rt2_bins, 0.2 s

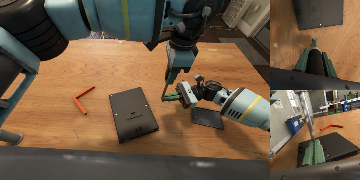R 453 -109 131, -18 98 -8, 98 18 0, 2. L 453 -100 268, 0 0 -100, 100 0 0, 31. Base. Head 3 54. Camera 181 4 556, 59 3 -81, 5 -100 0

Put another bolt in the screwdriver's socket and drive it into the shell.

0 128 128 128 128 128 128 245 127 128 127 128 128 128 253 128 128 128 128 128
